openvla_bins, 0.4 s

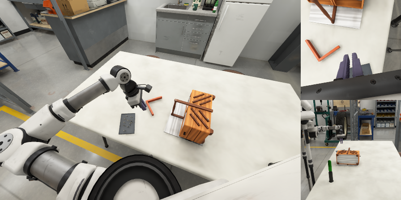R -33 38 604, 38 61 70, -1 75 -66, 8. Base. Head -16 49. Camera 662, 0 -65 -76

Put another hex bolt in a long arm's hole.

69 133 155 125 176 114 21 128 128 128 128 128
